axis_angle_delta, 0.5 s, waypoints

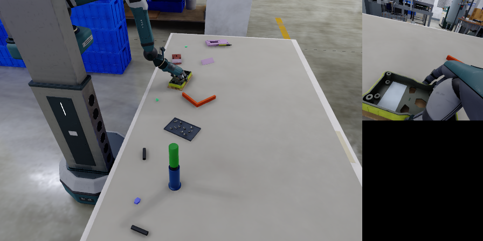R 191 -550 789, 44 -18 -88, -38 -93 0, 47, tips 14 4 124, 16 88 126, 6 45 63. Base. Camera -1038 -733 1551, 74 11 -66, 14 -99 0

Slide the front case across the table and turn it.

position: -0.4 1.2 -0.1; rotation: -0.38 -0.72 -0.57 14.5; gripper: 3.3; thumb: 0.2 1.4 0.0; index: 0.1 -1.5 0.0; middle: 0.0 0.0 0.0
base: 0.0 0.0 0.0
